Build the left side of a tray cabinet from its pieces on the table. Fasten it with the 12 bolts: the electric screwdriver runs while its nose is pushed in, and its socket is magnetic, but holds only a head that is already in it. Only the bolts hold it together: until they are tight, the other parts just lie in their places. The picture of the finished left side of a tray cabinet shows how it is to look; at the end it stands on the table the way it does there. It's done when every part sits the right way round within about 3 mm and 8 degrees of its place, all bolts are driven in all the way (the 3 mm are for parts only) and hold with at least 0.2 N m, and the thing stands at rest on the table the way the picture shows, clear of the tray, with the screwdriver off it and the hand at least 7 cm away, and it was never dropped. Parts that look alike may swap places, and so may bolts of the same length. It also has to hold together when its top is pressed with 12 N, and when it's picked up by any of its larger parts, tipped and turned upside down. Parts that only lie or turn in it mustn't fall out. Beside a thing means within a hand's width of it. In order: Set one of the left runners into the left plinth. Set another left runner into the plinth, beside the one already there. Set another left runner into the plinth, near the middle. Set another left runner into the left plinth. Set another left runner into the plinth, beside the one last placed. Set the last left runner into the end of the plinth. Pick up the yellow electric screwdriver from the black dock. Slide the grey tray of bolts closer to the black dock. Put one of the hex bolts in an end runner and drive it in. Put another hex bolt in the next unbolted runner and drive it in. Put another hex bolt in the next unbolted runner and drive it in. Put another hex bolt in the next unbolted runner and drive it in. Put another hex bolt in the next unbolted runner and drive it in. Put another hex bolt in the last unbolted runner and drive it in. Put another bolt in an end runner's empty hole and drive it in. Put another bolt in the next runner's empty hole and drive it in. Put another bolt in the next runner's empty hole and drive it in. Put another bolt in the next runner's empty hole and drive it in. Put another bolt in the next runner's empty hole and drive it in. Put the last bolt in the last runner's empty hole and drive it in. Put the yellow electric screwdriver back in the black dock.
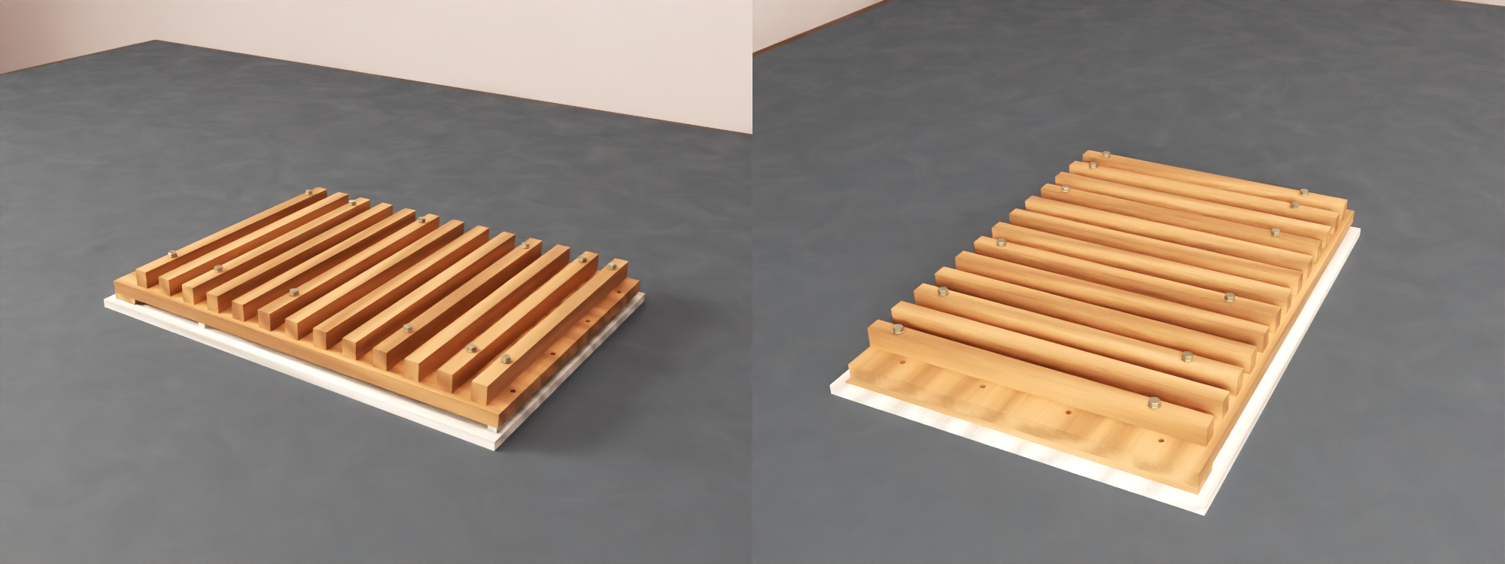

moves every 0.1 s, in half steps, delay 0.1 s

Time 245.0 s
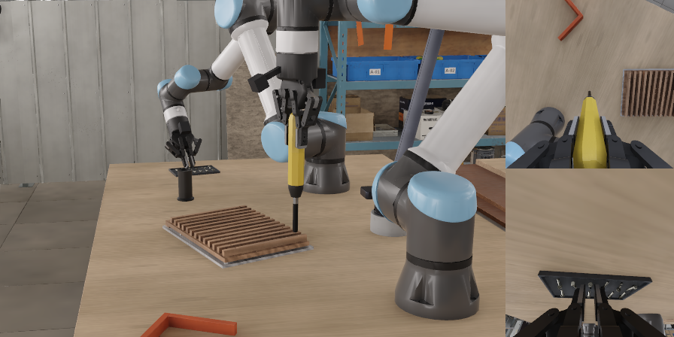C514 R450637820528579446589501546012 L523570573499600500450499587029

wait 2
R500502500
hold
R500504500
hold
R500504500
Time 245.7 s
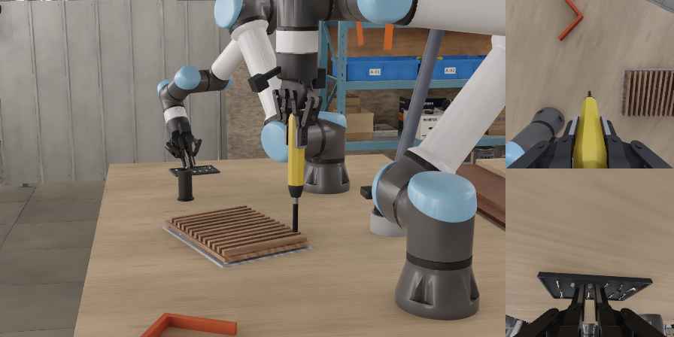C514 R450637820528579446589500546012 L523570573499600500450499587029

hold
hold
R500504500
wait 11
R500504500500500500494
hold
hold
R500500500
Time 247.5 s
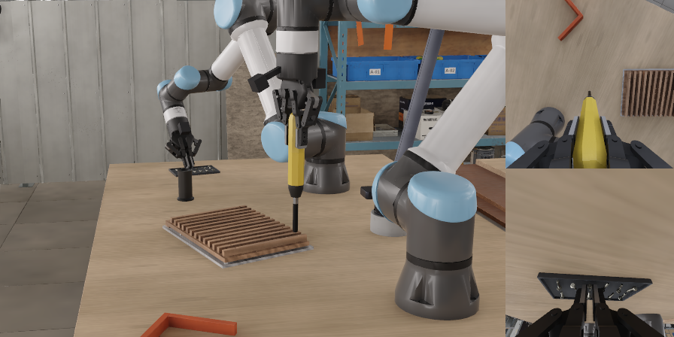C514 R450637820528579446589500546006 L523570573499600500450499587029

hold
hold
R500506498
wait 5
R500502498
R502496498
R501486496502502500500
R502472489
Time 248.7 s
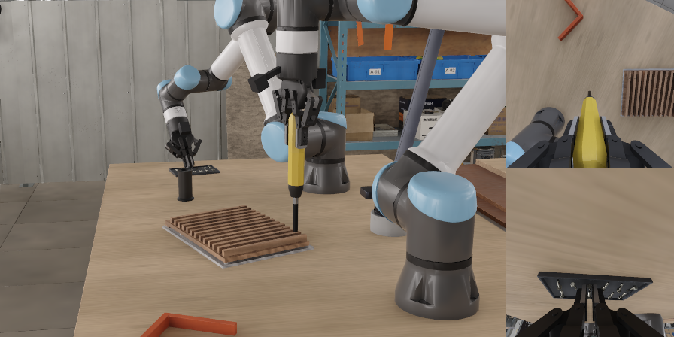C514 R450637819528579446589500546006 L523570573499600500450499587029

R504462477504502497500
R506456458509506494500
R510454439512508489500
R517456419516510487500
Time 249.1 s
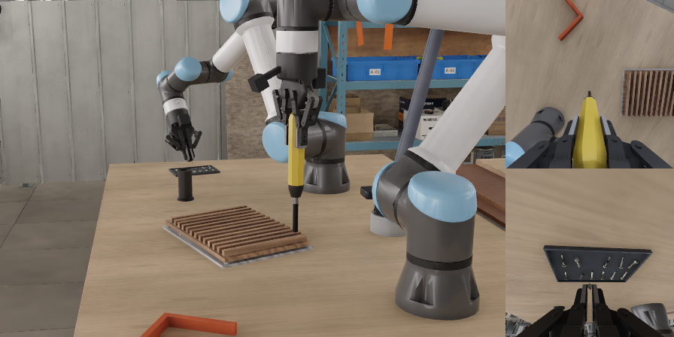C514 R451628812529581449590495542006 L523570573499600500450500587029

R521460408518512486500
R520460404518512486500
R517460401518512486500
R517462401520514486500
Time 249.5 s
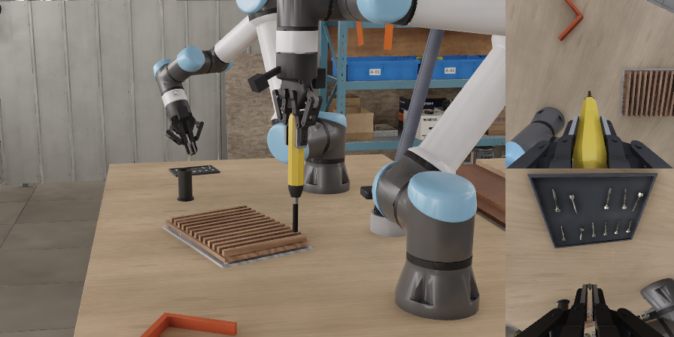C514 R455619792533584457593481533006 L523570573499600500450500587029

R520470404520514486500
R519478398520514488500
R519488398518514488500
R520492396520514488500
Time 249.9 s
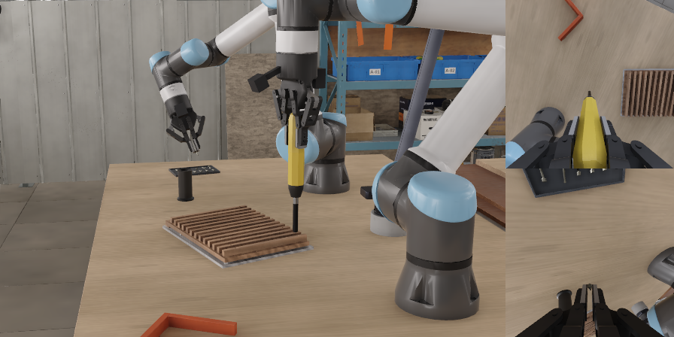C514 R460614770537587467593468518006 L523570573499600500450500587029

R521496398520514488500
R521498398520516490500
R521500400520516490500
R518502395520516490500
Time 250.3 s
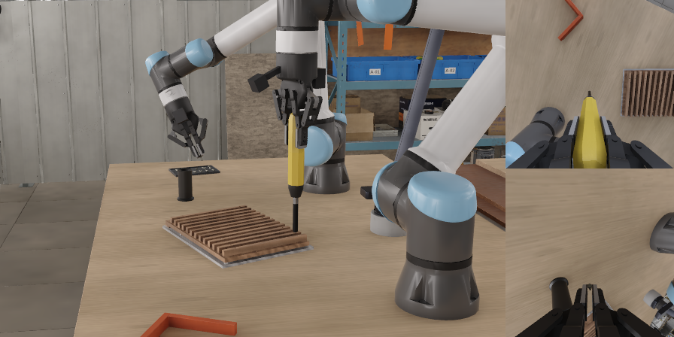C514 R464613747541588477591458502006 L523570573499600500450500587029

R518502397521514492500
R520498396521514492500
R522496392523516491500
R520500396521516492500
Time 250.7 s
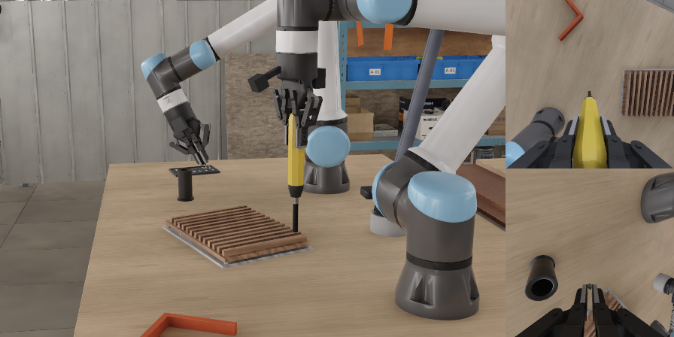C514 R469613724545588487587453484006 L523570573499600500450500587029

R520502394521516492500
R518502397521516494500
R518502395523516493500
R518500395521516494500
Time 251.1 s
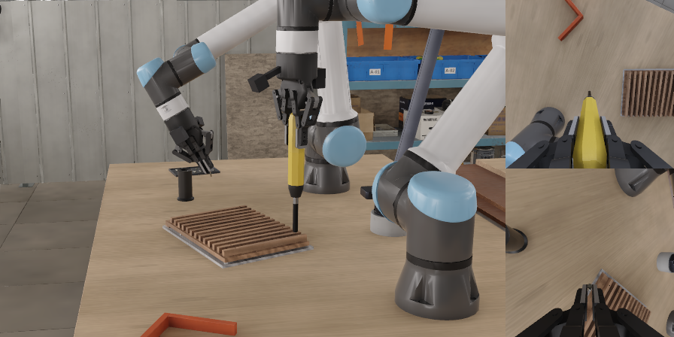C514 R473613701549587498582454466006 L523570573499600500450500587029

R518500393521516494500 L500498500502500500500
R515502397522516496500
R516502395524516495500
R519500398524514495500
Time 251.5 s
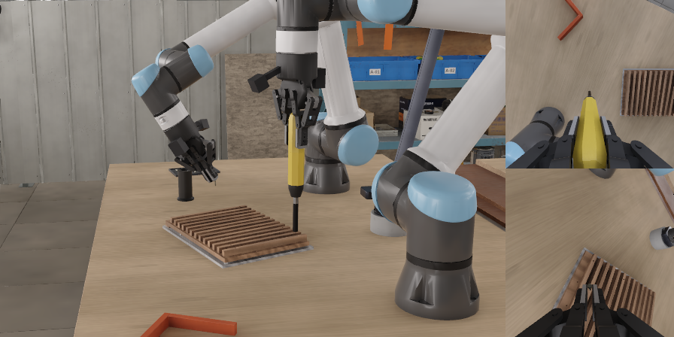C514 R477613678552585507575458449006 L523570573500600501450499587029

R523500398524514495500
R523500398524516495500
R521502398522516498500
R518508397522514498500
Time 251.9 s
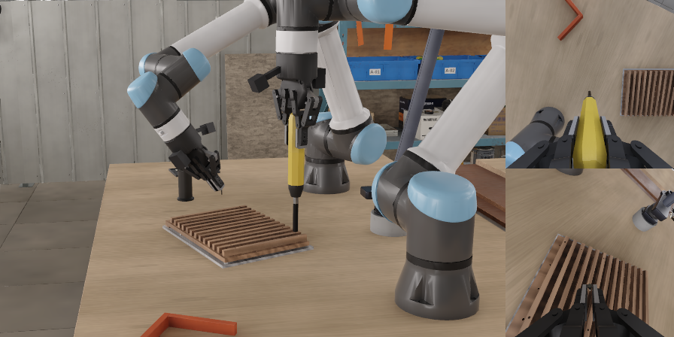C514 R482613655556581517568468434006 L523570573500600501450499587029

R516512395524514497500
R517516397524514497500
R518518397524514497500
R518518397524512497500
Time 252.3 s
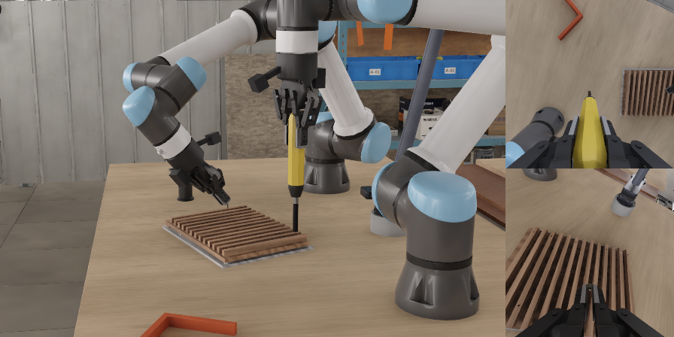C514 R486615632558577526560481422006 L523570573500600501450499587029

R517518401524512499500
R515520409522512500500
R510524425518510499500
R508528446514506499500
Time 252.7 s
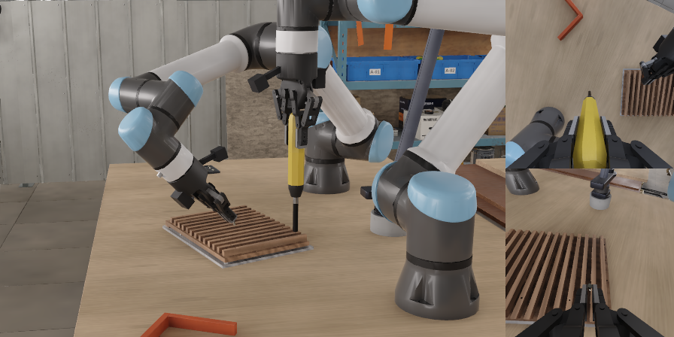C514 R491619611561572534553496415006 L523570573500600501450499587029

R506528466508504498500
R501522484
R499514494
R498506498500502500500
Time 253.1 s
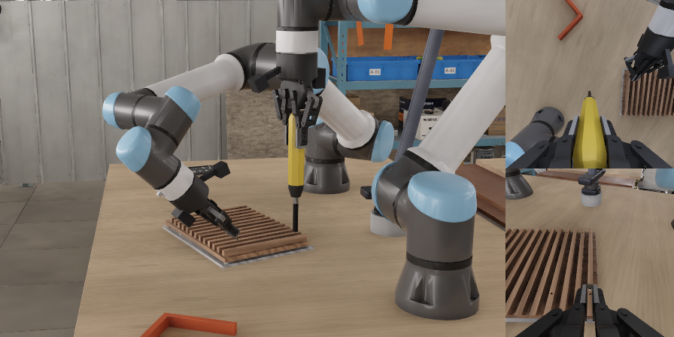C514 R492624605562570537551500414006 L523570573500600501450499587029

R498502500
hold
hold
hold
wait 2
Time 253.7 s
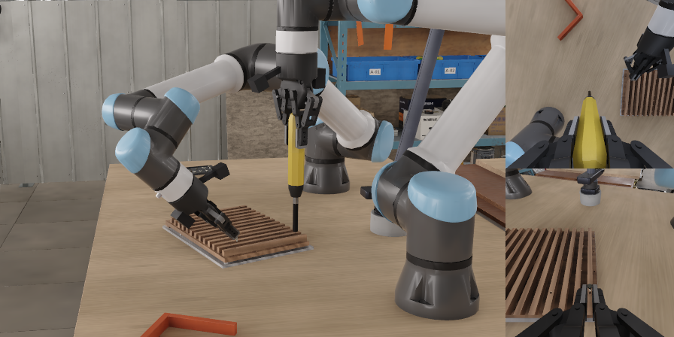C514 R491625605562570536550500414006 L523570573500600501450499587029

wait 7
R500502500
R500504500
R500508498
R500508498
R500508498
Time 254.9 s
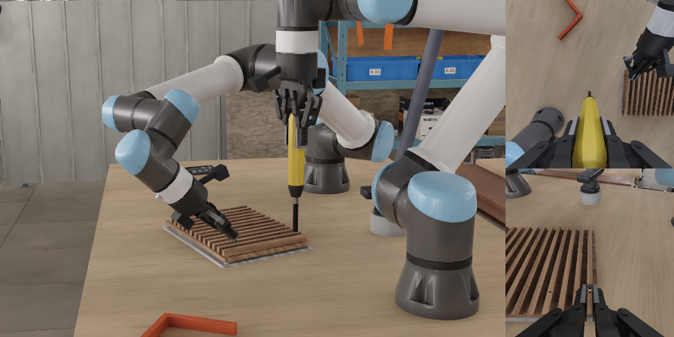C514 R491626604562570536550500414006 L523570573500600501450499587029

R500508498
R500508500
R500504500
hold
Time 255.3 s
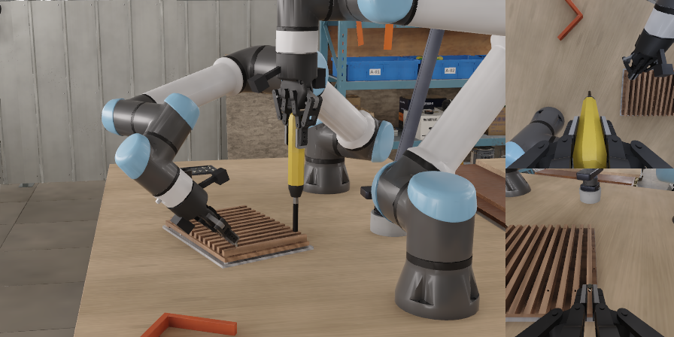C514 R491627604562569536550500414006 L523570573500600501450499587029

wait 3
R498500500
R498500502500500502500
hold
R500500500
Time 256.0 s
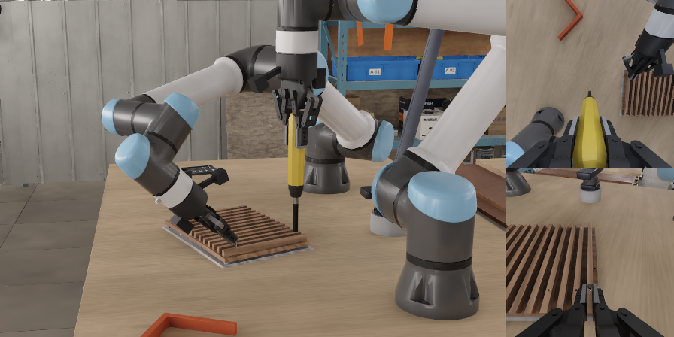C514 R491627604562570537550501414006 L523570573500600501450499587029

hold
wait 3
R500502500
hold
R500504500
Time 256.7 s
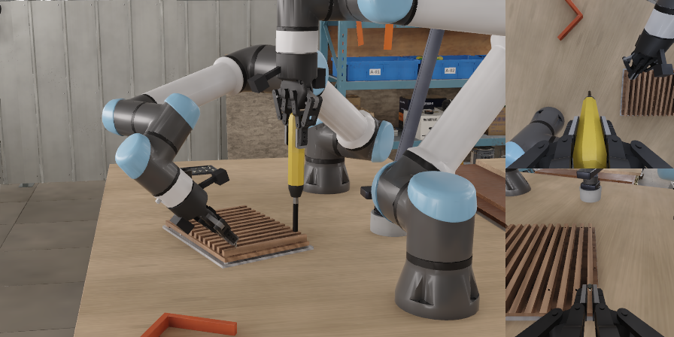C514 R491628604561570536550501414006 L523570573500600501450499587029

R500504500
R500504500
R500502500
R500502500
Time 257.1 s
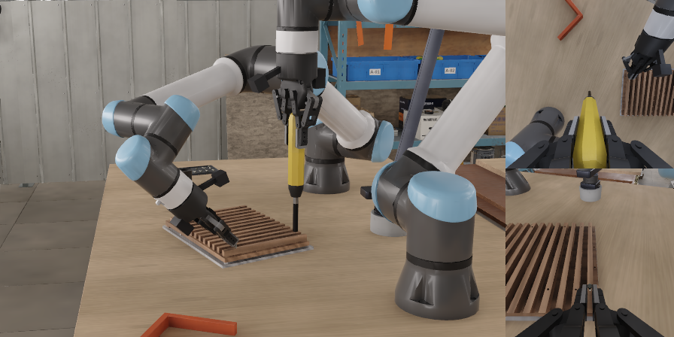C514 R491628604561570536550501414006 L523570573500600501450499587029

R500504500
R500504500
R500504500
hold
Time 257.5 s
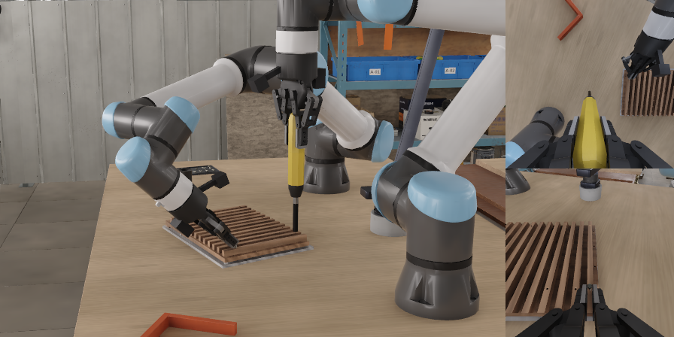C514 R491629604561570536550501414006 L523570573500600501450499587029

hold
hold
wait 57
R500500500500500500506
hold
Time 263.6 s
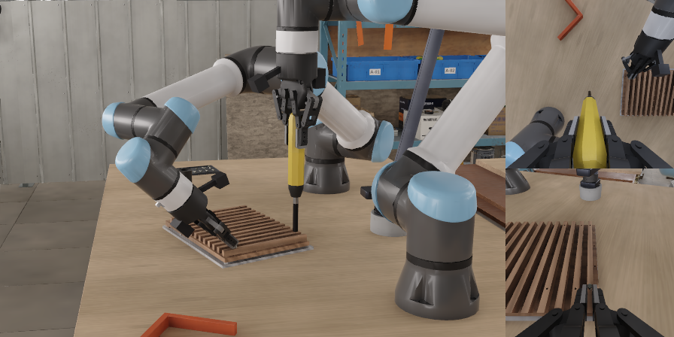C514 R491629604561570536550501414006 L523570573500600501450499587029

hold
hold
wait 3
L498498500
L496498503
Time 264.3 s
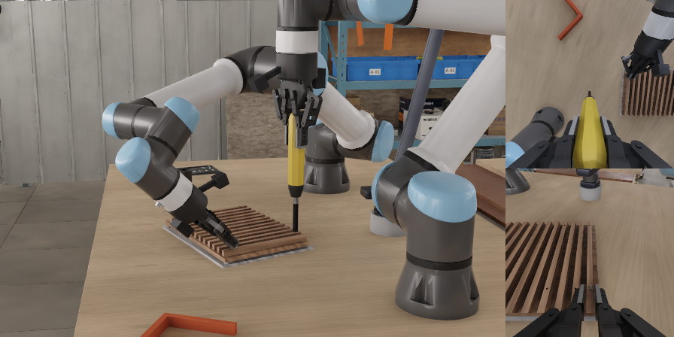C514 R491629604561570536550501414012 L523570573500600501450499587029

R500496500 L488496511
R500490500 L478494521
R499480504 L464492534
R498472513500502502500 L452490544
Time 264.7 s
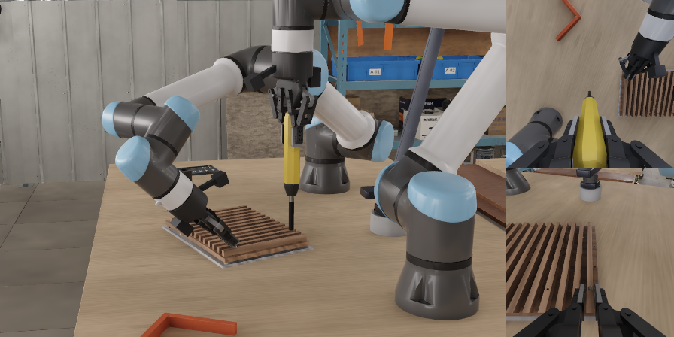C514 R491628604561570536550501414012 L521569576500600501450499587029

R496468531503504506500 L441492552500500500500
R494466552508508509500 L432494560
R488474574511512514500 L430500560
R485484591512514518500 L433508556
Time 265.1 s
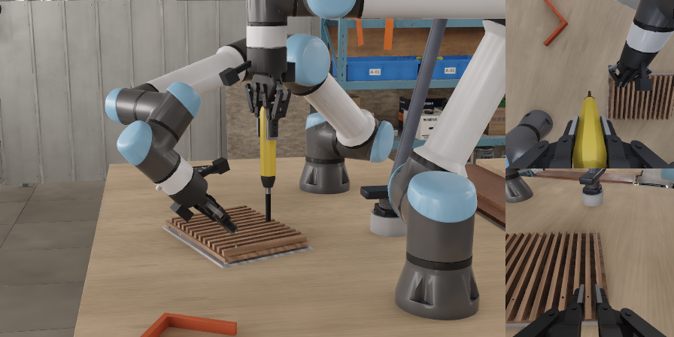C514 R490622611560571536547505412012 L508568587500600500450500587029

R483488601512516518500 L441522552
R479488602512516520500 L448534547
R478488604512516520500 L459544539
R482488605512518520500 L469548530
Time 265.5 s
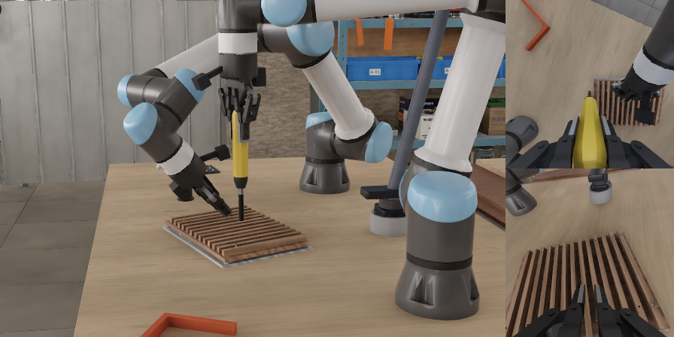C514 R486619632555575536535519408012 L495573598500600500450500587029

R484488607512518520500 L477536519500500502500
R481488612512518522500 L484524511
R482490605510516520500 L493510505
R484490605510518520500
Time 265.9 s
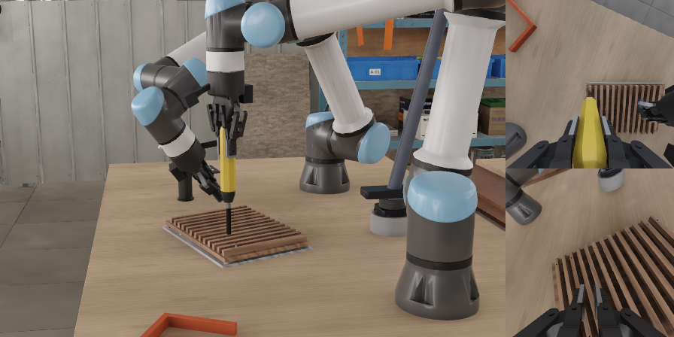C514 R483617656549580535518531406012 L490581603500600500450500587029

R484492605512518520500
R484492605512518520500
R482492605510518520500
R480490608508520521500
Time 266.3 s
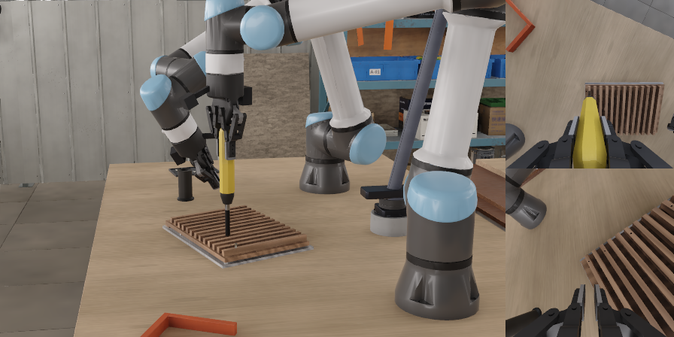C514 R479615679543583535500539408012 L490582603500600501450499587029

R478490608508520521500
R478490608510518520500
R478490608510518518500
R480492608508520519500
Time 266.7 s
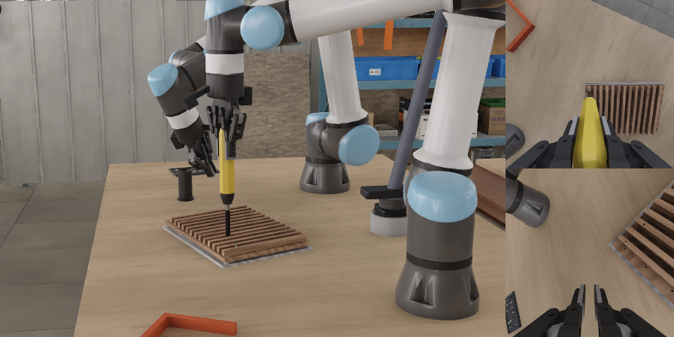C514 R475614703535587534479543412012 L490582603500600501450499587029

R482498605508520521500
R483504601508520519500
R483508603508520519500
R482512607508520519500
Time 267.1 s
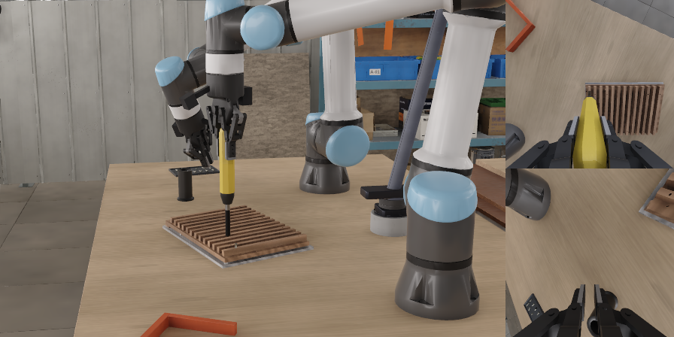C514 R471613726529590533460543419012 L490582603500600501450499587029

R481512610506520521500
R480512608506520519500
R482512603506520519500
R481512602506520519500
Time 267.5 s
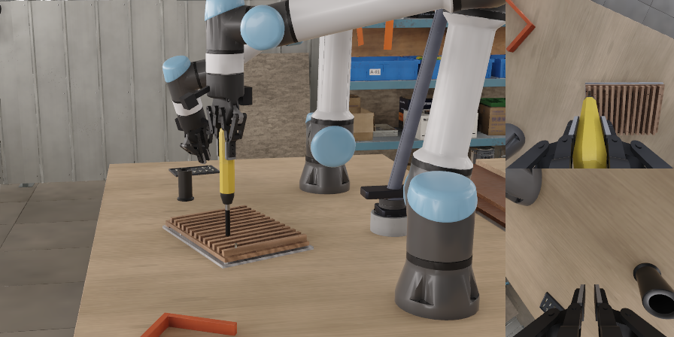C514 R468616750521592532441539429012 L490582603500600501450499587029

R482512603506522519500
R480512606504522520500
R478514606504522520500
R480516606504520520500
